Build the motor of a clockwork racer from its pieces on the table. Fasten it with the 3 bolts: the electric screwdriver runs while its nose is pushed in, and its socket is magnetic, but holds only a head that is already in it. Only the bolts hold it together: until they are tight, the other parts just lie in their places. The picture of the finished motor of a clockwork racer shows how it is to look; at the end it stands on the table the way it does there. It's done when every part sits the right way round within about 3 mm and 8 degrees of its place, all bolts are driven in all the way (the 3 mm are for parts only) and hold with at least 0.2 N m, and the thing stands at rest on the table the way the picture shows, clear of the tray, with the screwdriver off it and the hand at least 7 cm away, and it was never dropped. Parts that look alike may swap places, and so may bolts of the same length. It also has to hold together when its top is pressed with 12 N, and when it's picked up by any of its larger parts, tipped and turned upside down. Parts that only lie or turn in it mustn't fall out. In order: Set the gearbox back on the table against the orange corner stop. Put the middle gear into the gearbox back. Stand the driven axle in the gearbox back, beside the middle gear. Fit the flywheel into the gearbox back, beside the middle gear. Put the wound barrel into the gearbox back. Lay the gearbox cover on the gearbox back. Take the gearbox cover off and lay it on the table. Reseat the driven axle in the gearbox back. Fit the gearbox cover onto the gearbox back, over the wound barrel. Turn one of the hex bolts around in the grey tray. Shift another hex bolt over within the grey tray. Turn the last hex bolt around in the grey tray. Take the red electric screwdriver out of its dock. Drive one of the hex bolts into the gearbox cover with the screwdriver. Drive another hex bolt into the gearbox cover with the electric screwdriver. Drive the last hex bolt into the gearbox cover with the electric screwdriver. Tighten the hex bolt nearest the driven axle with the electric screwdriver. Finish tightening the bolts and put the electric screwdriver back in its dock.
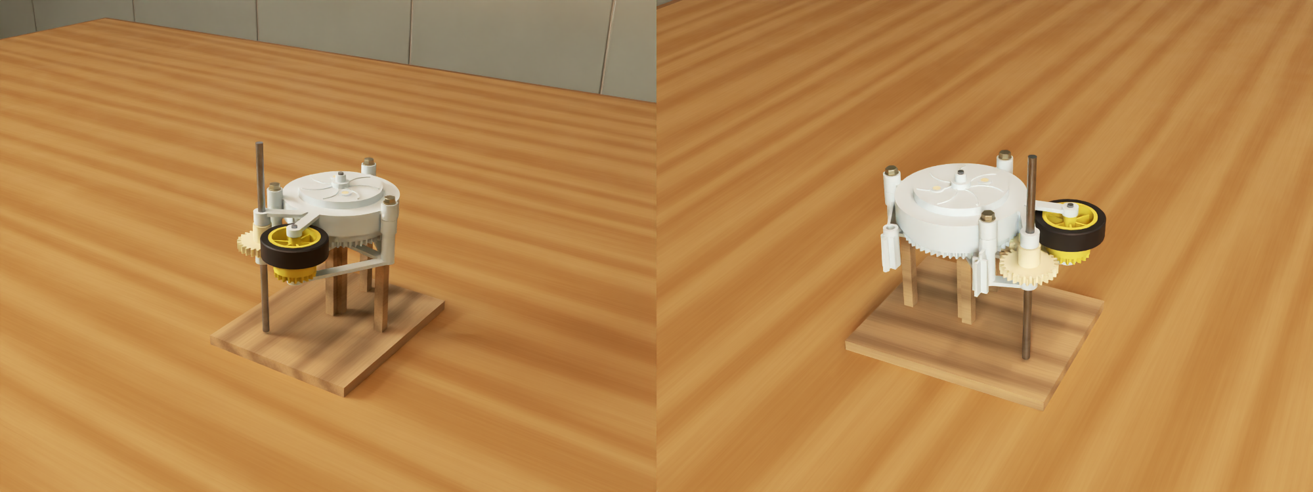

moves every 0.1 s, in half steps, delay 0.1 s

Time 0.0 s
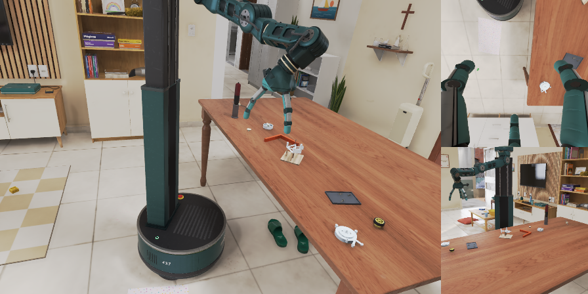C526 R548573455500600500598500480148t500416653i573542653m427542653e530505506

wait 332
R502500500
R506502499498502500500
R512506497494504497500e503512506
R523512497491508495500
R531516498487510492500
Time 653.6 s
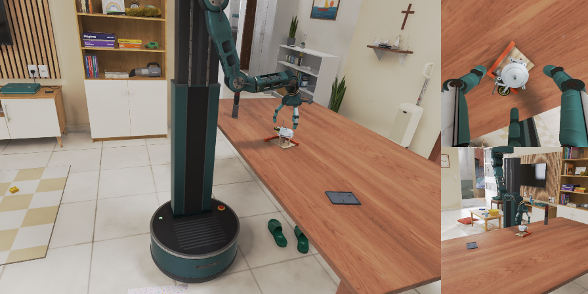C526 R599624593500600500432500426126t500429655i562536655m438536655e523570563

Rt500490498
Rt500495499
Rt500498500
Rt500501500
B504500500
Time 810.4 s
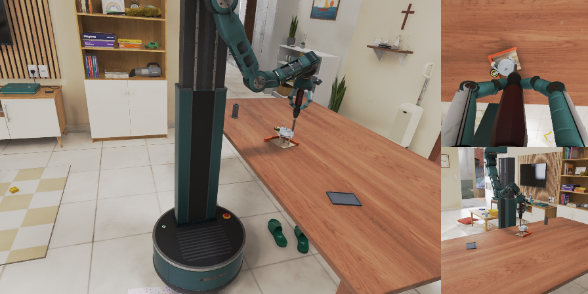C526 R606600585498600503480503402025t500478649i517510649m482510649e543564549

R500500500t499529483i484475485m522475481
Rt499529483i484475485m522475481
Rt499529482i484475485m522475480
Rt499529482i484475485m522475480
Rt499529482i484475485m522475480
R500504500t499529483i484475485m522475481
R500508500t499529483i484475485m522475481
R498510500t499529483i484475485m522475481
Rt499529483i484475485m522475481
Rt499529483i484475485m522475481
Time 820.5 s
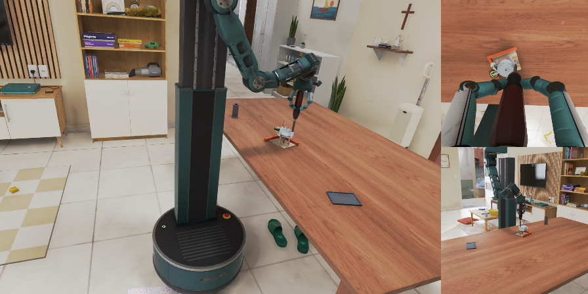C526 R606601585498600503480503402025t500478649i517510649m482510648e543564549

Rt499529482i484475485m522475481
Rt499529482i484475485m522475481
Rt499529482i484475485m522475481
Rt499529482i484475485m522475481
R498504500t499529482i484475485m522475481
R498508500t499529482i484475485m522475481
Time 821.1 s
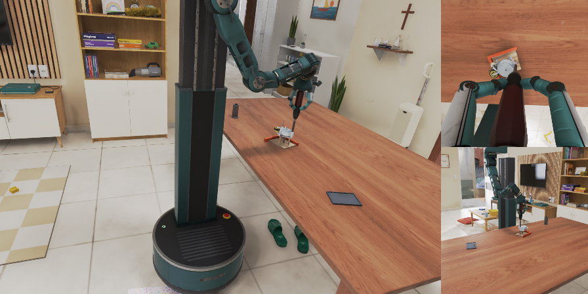C526 R606601585498600503480503402025t500478649i517510649m482510648e543564549

R500512500t499529483i484475485m522475481
Rt499529483i484475485m522475481
Rt499529483i484475485m522475481
R500500500t499529483i484475485m522475481
R498496500t499529483i484475485m522475481
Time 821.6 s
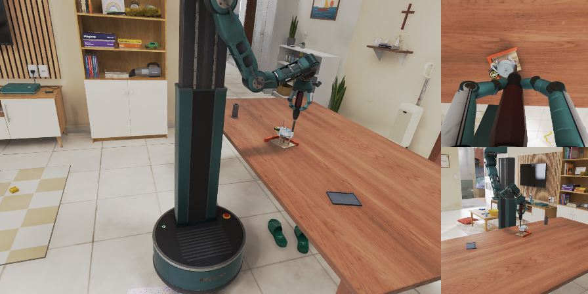C526 R606602585498600504480503402025t500478649i517510649m482510648e543565549

Rt499529482i484475485m522475481
Rt499529482i484475485m522475481
Rt499529482i484475485m522475481
Rt499529482i484475485m522475481
Rt499529482i484475485m522475481
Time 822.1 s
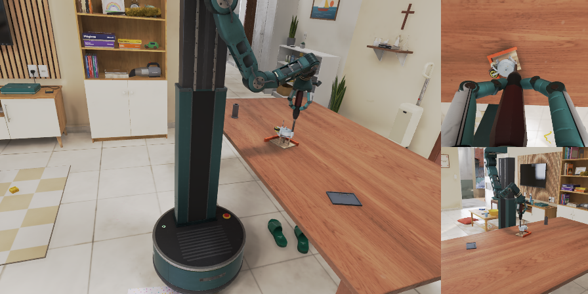C526 R605601585498600503480503402025t500478649i517510649m482510649e543565549

Rt499529483i484475486m522475481
Rt499529483i484475485m522475481
R493502508494500496500t499529482i484475485m522475481
R485502519485500487500t499529482i484475485m522475481
R476504528477500480500t499529482i484475485m522475481
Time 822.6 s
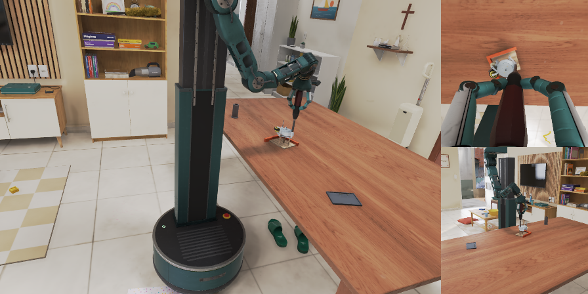C526 R605601586501600500480500402025t500478649i517510649m482510648e542565549

R472506530475500478500t499529483i484475485m522475481
R474508528477500478500t499529483i484475485m522475481
R476510526477500480500t499529483i484475485m522475481
R483508519483500485500t499529483i484475485m522475481
R491502507t499529483i484475485m522475481
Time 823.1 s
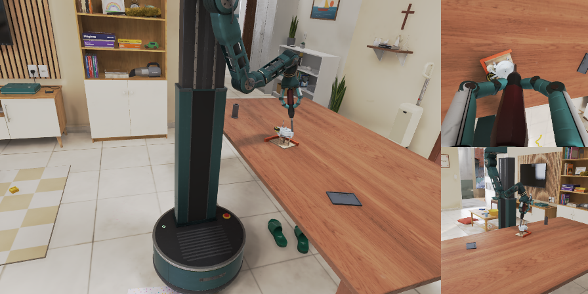C526 R599603593519596479479483404025t500478649i517510649m482510649e532568555

R498498502t499529483i484475485m522475481
R500496500t499529483i484475485m522475481
R500494500t499529483i484475485m522475481
R500492500t499529482i484475485m522475481
R500486500t499529482i484475485m522475481
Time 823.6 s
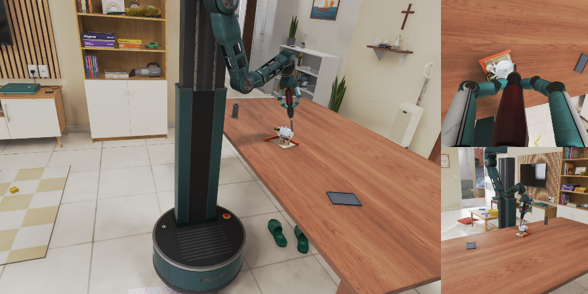C526 R598603593521595478478482404025t500478649i517510649m482510649e530569556

R500480502t499529483i484475485m522475481
R500482502t499529483i484475485m522475481
Rt499529482i484475485m522475481
Rt499529482i484475485m522475481
Rt499529482i484475485m522475481
Rt499529482i484475485m522475481
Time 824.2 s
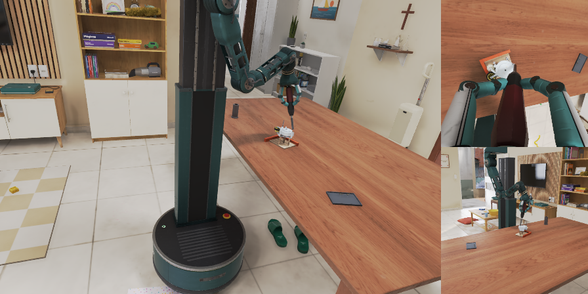C526 R598600594521595478478482404025t500478649i517510649m482510649e531568557

Rt499529482i484475485m522475481
Rt499529482i484475485m522475481
Rt499529482i484475485m522475481
Rt499529482i484475485m522475481
Rt499529482i484475485m522475481
Rt499529482i484475485m522475481
Rt499529482i484475485m522475481
Rt499529482i484475485m522475481
Rt499529482i484475485m522475481
Rt499529482i484475485m522475481
Rt499529482i484475485m522475481
Rt499529482i484475485m522475481
Rt499529482i484475485m522475481
Rt499529482i484475485m522475481
Rt499529483i484475485m522475481
Rt499529483i484475485m522475481
Rt499529482i484475485m522475481
Rt499529482i484475485m522475481
Rt499529482i484475485m522475481
Rt499529482i484475484m522475481
Rt499529482i484475484m522475481
Rt499529483i484475485m522475481
Rt499529483i484475485m522475481
Rt499529482i484475485m522475481
Rt499529482i484475485m522475481
Rt499529482i484475485m522475481
Rt499529482i484475484m522475481
Rt499529483i484475485m522475481
Rt499529483i484475485m522475481
Rt499529482i484475484m522475481
Rt499529482i484475484m522475481
Rt499529482i484475484m522475481
R500494500t499529483i484475485m522475481
R500482500t499529483i484475485m522475481
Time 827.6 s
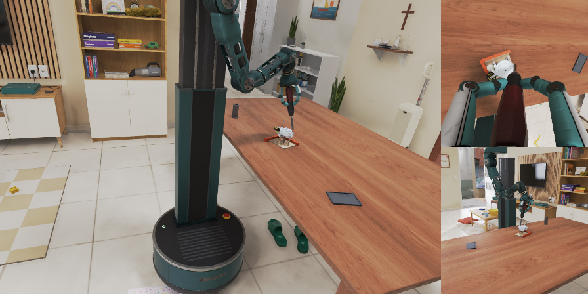C526 R598600594521595478478482404025t500478649i517510649m482510649e531568557

R498468500t499529482i484475484m522475481
R498462500t499529482i484475485m522475481
R498466500t499529482i484475484m522475481
R500478500t499529482i484475484m522475481
Rt499529482i484475484m522475481
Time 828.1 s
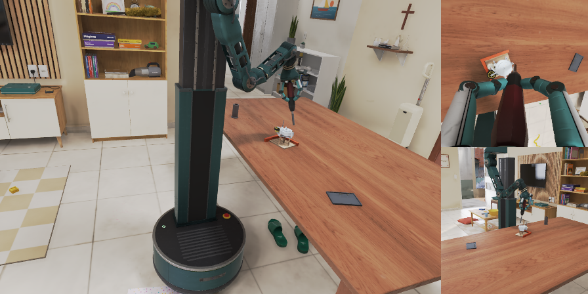C526 R598593594521595478478483404025t500478649i517510649m482510649e533567558

Rt499529483i484475485m522475481
Rt499529483i484475485m522475481
Rt499529482i484475484m522475481
Rt499529482i484475484m522475481 B502500500
Rt499529482i484475484m522475481 B509500500
Rt499529483i484475485m522475481 B520500500
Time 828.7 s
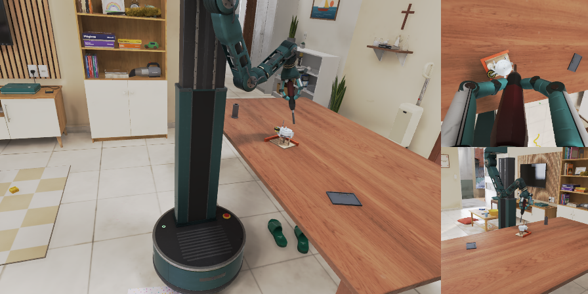C526 R598592593521595478478482404025t500478649i517510649m482510649e534567558

Rt499529483i484475485m522475481 B532500500
Rt499529482i484475484m522475481 B542500500
Rt499529482i484475484m522475481 B550500500
Rt499529482i484475484m522475481 B557500500
Rt499529482i484475484m522475481 B562500500
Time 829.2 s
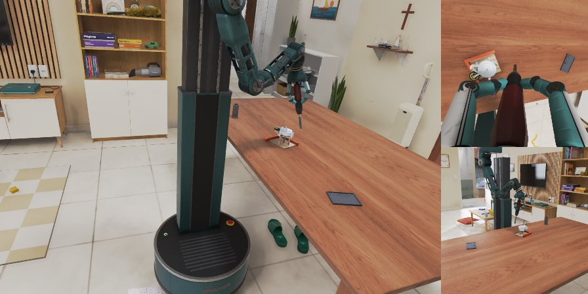C526 R603592579521595478478482404025t500478649i517510649m482510649e540567541

Rt499529483i484475485m522475481 B565500500
Rt499529483i484475485m522475481 B566500500
Rt499529482i484475484m522475481 B564500500
Rt499529482i484475484m522475481 B561500500
R498498502t499529482i484475484m522475481 B555500500
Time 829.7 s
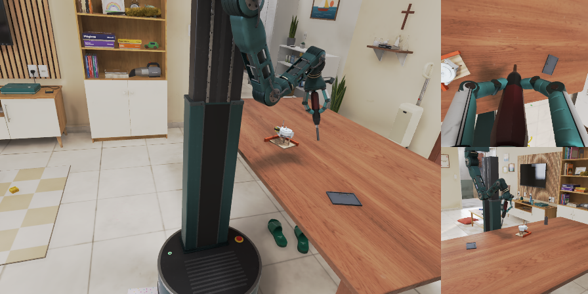C526 R616592542521595478478482404025t500478649i517510649m482510649e551567508

Rt499529482i484475484m522475481 B548500500
Rt499529482i484475484m522475481 B538500500
Rt499529482i484475484m522475481 B528500500
Rt499529482i484475484m522475481 B517500500
Rt499529482i484475484m522475481 B507500500
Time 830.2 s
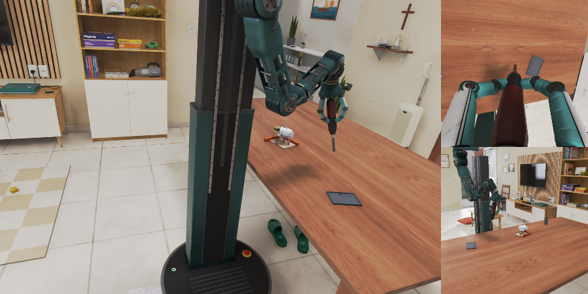C526 R624592519521595478478483404025t500478649i517510649m482510649e559567485

Rt499529482i484475484m522475481
Rt499529482i484475484m522475481
Rt499529482i484475484m522475481
Rt499529483i484475485m522475481
Rt499529483i484475485m522475481
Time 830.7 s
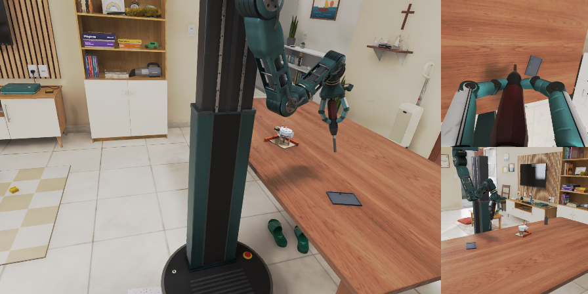C526 R624592519521595478478482404025t500478649i517510649m482510649e560567483

Rt499529482i484475484m521475481
Rt499529482i484475484m521475481
Rt499529482i484475484m521475481
Rt499529482i484475484m522475481
Rt499529482i484475484m522475481
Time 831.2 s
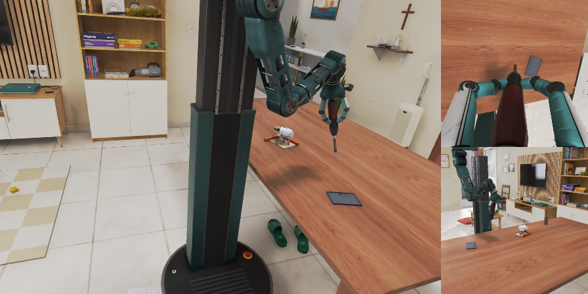C526 R624592518521595478478482404025t500478649i517510649m482510649e560567483

Rt499529482i484475484m522475481
Rt499529482i484475484m521475481
R498498500t499529482i484475484m521475481
R491506489500492494500t499529482i484475484m521475481
R482516477499482488500t499529482i484475484m522475481
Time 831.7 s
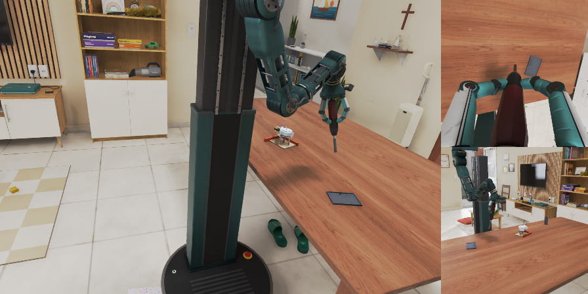C526 R624592518521595478478482404025t500478649i517510649m482510649e560567483

R471528458499470480500t499529482i484475484m522475481
R462538441500460472500t499529482i484475484m522475481
R457548427500454468500t499529483i484475485m521475481
R459554419498452468500t499529483i484475485m522475481
R466556417498450468500t499529483i484475485m522475481
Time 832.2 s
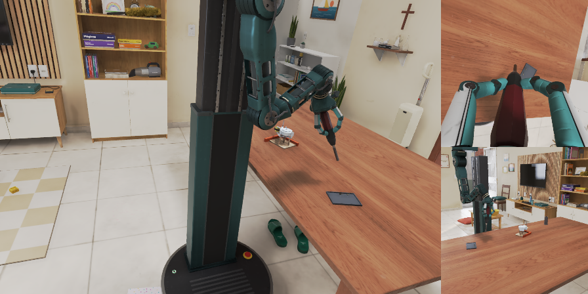C526 R617602506546588488505484401025t500478649i517510649m482510649e538576468

R472556418498450468500t499529482i483475484m522475481
R480556418498454468500t499529482i484475484m522475481
R486558419498456468500t499529482i484475484m522475481
R490558419496456468500t499529482i484475484m522475481
R494558417496456470500t499529482i484475484m522475481
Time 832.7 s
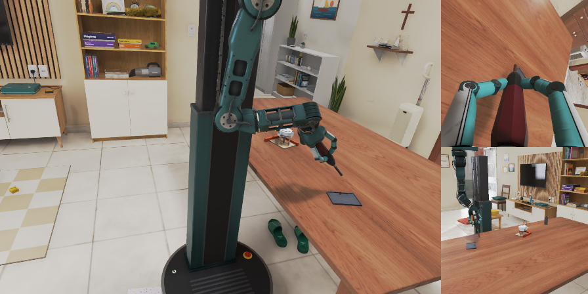C526 R610617484570570514542477412025t500478649i517510649m482510649e511576462

R500556418496456470500t499529482i484475484m522475481
R506554418498456470500t499529482i484475485m522475481
R507552426498462476500t499529482i484475485m522475481
R508546440495470482500t499529482i484475485m522475481
R505540460497478488500t499529482i484475485m522475481
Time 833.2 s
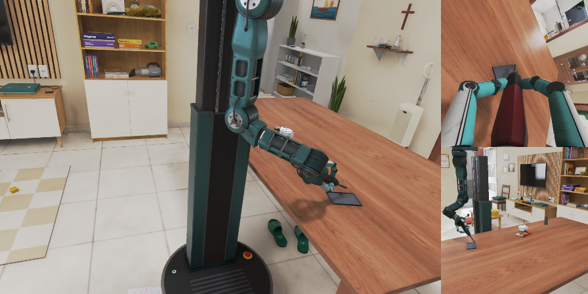C526 R610632463576549544564461433025t500478649i517510649m482510649e526577462

R501532480498488494500t499529482i484475485m522475481
R500518494t499529482i484475485m522475481
Rt499530482i484475485m522475481
R500500500t499529482i484475485m522475481
R500500500498500500500t499529482i484475484m522475481
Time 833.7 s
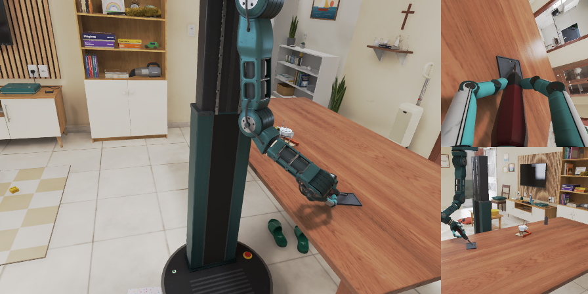C526 R611639458574544551567456441025t500478649i517510649m482510649e534576455

Rt499529482i484475484m522475481
Rt499529482i484475485m522475481
Rt499529482i484475485m522475481
Rt499529482i484475485m522475481
Rt499529482i484475485m522475481
Rt499529482i484475485m522475481
Rt499529482i484475485m522475481
Rt499529482i484475485m522475481
Rt499529482i484475485m522475481
Rt499529482i484475485m522475481
Rt499529482i484475485m522475481
Rt499529482i484475485m522475481
Rt499529482i484475485m522475481
Rt499529482i484475485m522475481
Rt499529482i484475485m522475481
Rt499529482i484475485m522475481
Rt499529482i484475485m522475481
Rt499529482i484475485m522475481
Rt499529482i484475485m522475481
R498498500t499529482i484475485m522475481
Rt499529482i484475485m522475481
Rt499529482i484475485m522475481
Rt499529482i484475485m522475481
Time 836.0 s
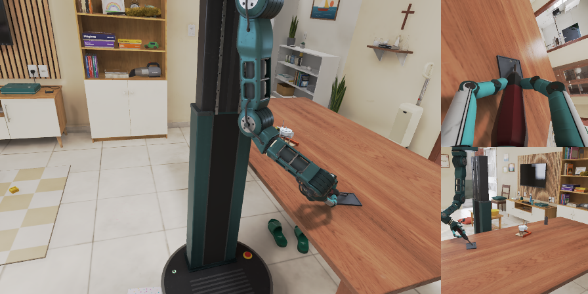C526 R611639458574545551567456441025t500478649i517510649m482510649e534576455

Rt499529482i484475485m522475481
Rt499529482i484475485m522475481
Rt499529482i484475485m522475481
Rt499529482i484475485m522475481
Rt499529482i484475485m522475481
Rt499529482i484475485m522475481
Rt499529482i484475485m522475481
Rt499529482i484475485m522475481
Rt499529482i484475485m522475481
Rt499529482i484475485m522475481
Rt499529482i484475485m522475481
R500500502t499529482i484475485m522475481
R503502508500502500500t499529482i484475485m522475481
R505504512t499529482i484475485m522475481
R505506512500502498500t499529482i484475485m522475481
R505508510500502498500t499529482i484475485m522475481
R504508506t499529482i484475485m522475481
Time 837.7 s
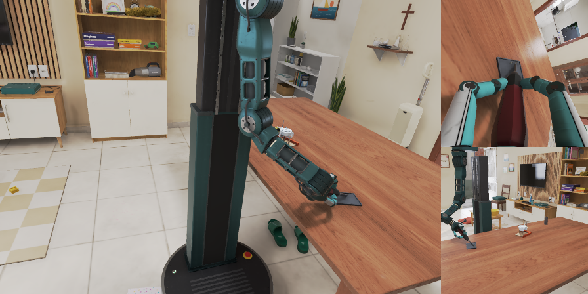C526 R612641460575544549566455440025t500478649i517510649m482510649e534576456

R504506502t499530482i484475485m522475481
R504504502t499530482i484475485m522475481
R504500504t499529482i484475485m522475481
R506498504t499529482i484475485m522475480
R501504510502506498500t499529482i484475485m522475481
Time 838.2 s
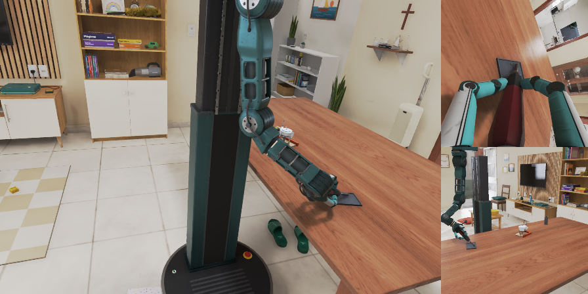C526 R614642462575544549566455440025t500478649i517510648m482510649e535576455

R492512524507518490500t499530482i484475485m522475481
R487518537507530484500t499530482i484475486m522475481
R489516545505534486500t499530482i484475486m522475481
R489514537503526488500t499529482i484475485m522475480
R495514520495514486500t499529483i484475486m522475481
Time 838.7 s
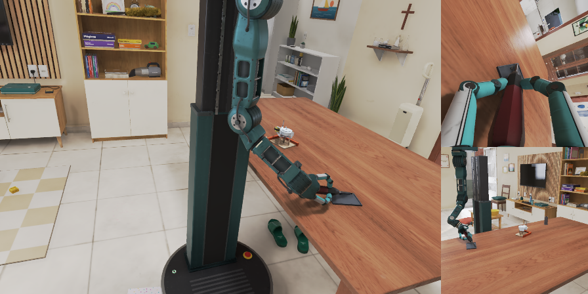C526 R613645469587535536549453427025t500478649i517510648m482510648e526577462

R503512508479500485500t499529483i484475486m522475481
R510500505459488487500t499529483i484475486m522475481
R512490503443482490500t499529483i484475486m522475481
R514486503436482492500t499529482i484475485m521475481
R514488503460488495500t499529482i484475485m521475481
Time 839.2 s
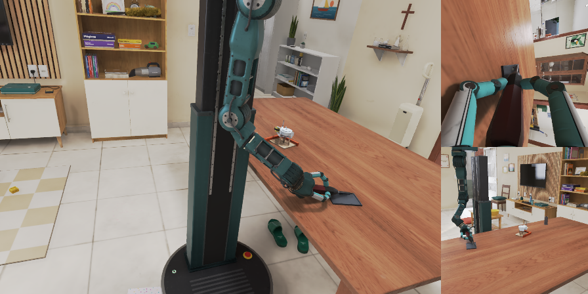C526 R612646471590533528543426448025t500478649i517510648m482510648e518576465

R512498501510502503500t499529483i484475486m521475482
R510510499546514507500t499529483i484475486m521476482
R510514497560518508500t499529483i484475486m521476482
R512510497561518510500t499529483i485475486m521476482
R514500497561518516500t499529483i485475486m521476482
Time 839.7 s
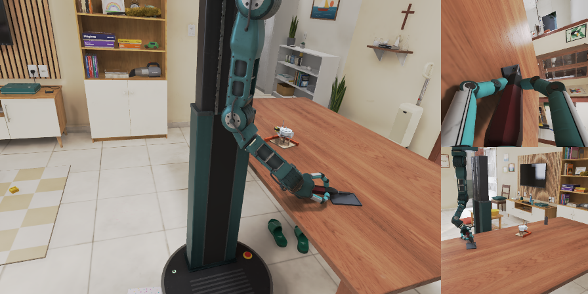C526 R612648472591530529542442430025t500478649i517510648m482510648e521577464

R514496497547514517500t499529482i485475486m521476482
R514498497520506507500t499529483i485475487m521475482
R512500499498498498500t499529483i485475487m521475482
R512502501488496495500t499529483i485475487m521475482
R512502499484496493500t499529482i485475486m521475481
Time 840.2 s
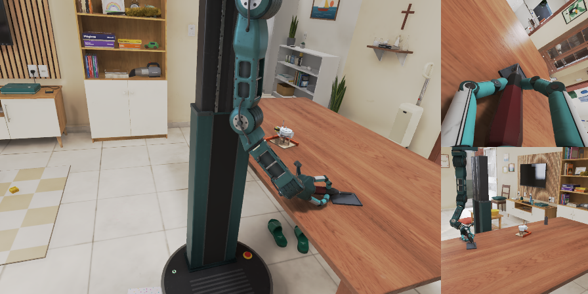C526 R613648471591529530540463416025t500478649i517510648m482510648e528577461

R512502501482494493500t499529482i485475486m521475481
R508500499484496493500t499529483i485475487m521475482
R494494496t499529483i485475487m521475482
R486488493498500502500t499529483i485476487m521475482
R488482495497498508500t499530481i485475486m521475481
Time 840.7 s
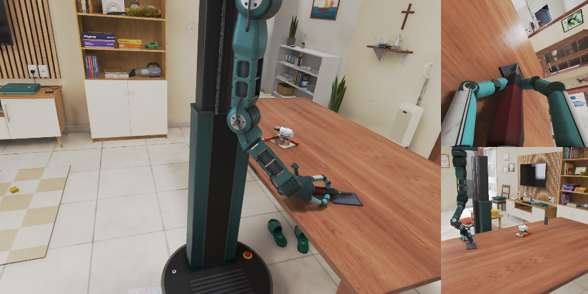C526 R612648471592528529539452422025t500478649i517510648m482510648e525577462

R488474495495500514500t499530481i485475486m521475481
R488468495495500516500t499530482i485475486m521475481
R490468497495500516500t499529482i485475486m522475481
R492472497495500514500t499529482i485475485m521475481
R494480498497500510500t499529482i485475486m521475481
